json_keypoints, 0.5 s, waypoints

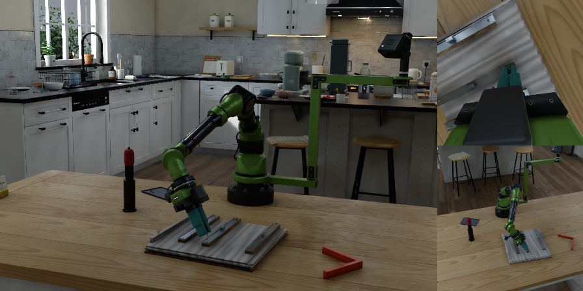R 541 13 818, 19 50 -84, 94 -35 0, 6. Camera 1947 514 1327, -93 -31 -18, -31 95 2
{"arm": {"points": [518.4, -47.1, 919.2, 529.1, 17.7, 818.0, 553.5, 8.5, 818.1]}}

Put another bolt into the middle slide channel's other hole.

{"arm": {"points": [518.3, -47.0, 911.6, 532.0, 16.8, 810.3, 550.8, 9.7, 810.4]}}
